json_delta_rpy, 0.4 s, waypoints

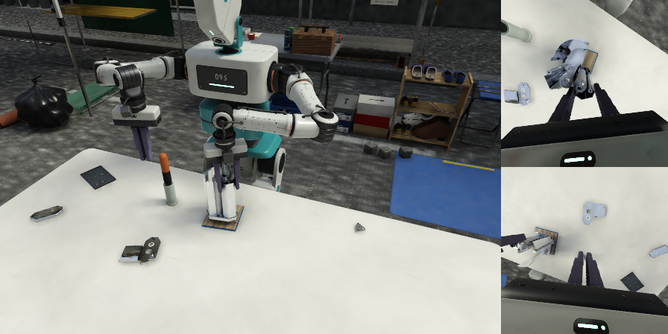R 513 -104 295, 1 0 -100, 27 -96 0, 8. L 433 139 176, 0 0 -100, -58 81 0, 48. Base. Camera 1239 539 887, -76 -30 -58, -35 93 -2

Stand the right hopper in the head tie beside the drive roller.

{"right": {"position": {"x": -0.1, "y": 0.0, "z": 0.0}, "grip": 0.07}, "left": {"position": {"x": -0.3, "y": -0.9, "z": -4.2}, "rotation": {"roll": -0.1, "pitch": 0.0, "yaw": 0.6}, "grip": 0.30}}
